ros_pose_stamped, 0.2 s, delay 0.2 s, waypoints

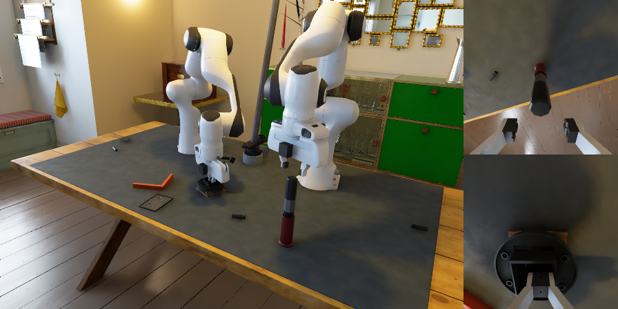R 393 33 55, -11 -5 -99, 36 93 -9, 0. L 544 438 261, 1 0 -100, 34 94 0, 56. Camera 1394 772 633, -79 -51 -35, -55 83 3
right_pose: {position: {x: 0.3934, y: 0.0335, z: 0.0550}, orientation: {x: -0.185, y: -0.981, z: 0.037, w: 0.049}}
right_gripper: {position: 0.0000}
left_pose: {position: {x: 0.5440, y: 0.4384, z: 0.2609}, orientation: {x: 0.172, y: 0.985, z: 0.000, w: 0.003}}
left_gripper: {position: 0.0561}

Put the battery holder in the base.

right_pose: {position: {x: 0.3949, y: 0.0308, z: 0.0528}, orientation: {x: -0.188, y: -0.981, z: 0.002, w: 0.041}}
left_pose: {position: {x: 0.5440, y: 0.4384, z: 0.2609}, orientation: {x: 0.168, y: 0.986, z: -0.005, w: 0.004}}
